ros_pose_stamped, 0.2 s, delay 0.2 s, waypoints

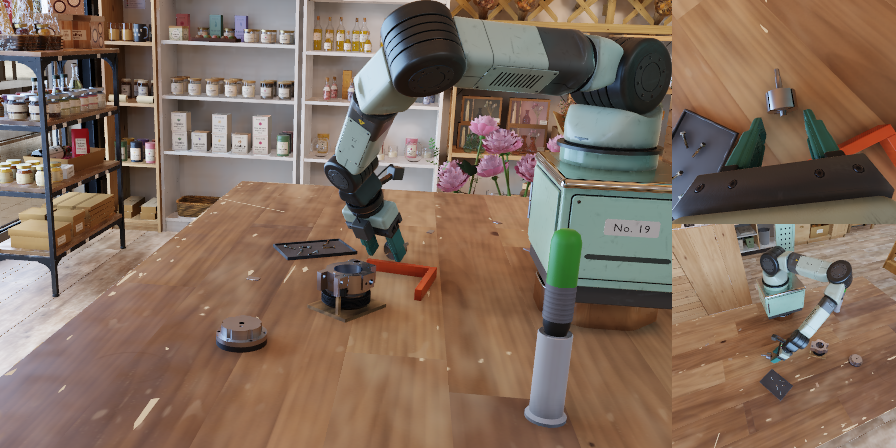R 355 -174 25, -29 -50 -82, -87 50 0, 52. Camera 312 1167 430, 10 -96 -26, -99 -11 3
pose: {position: {x: 0.3555, y: -0.1739, z: 0.0248}, orientation: {x: 0.477, y: -0.825, z: 0.152, w: 0.262}}
gripper: {position: 0.0519}

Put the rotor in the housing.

pose: {position: {x: 0.3550, y: -0.1738, z: 0.0247}, orientation: {x: 0.476, y: -0.826, z: 0.151, w: 0.260}}
gripper: {position: 0.0167}
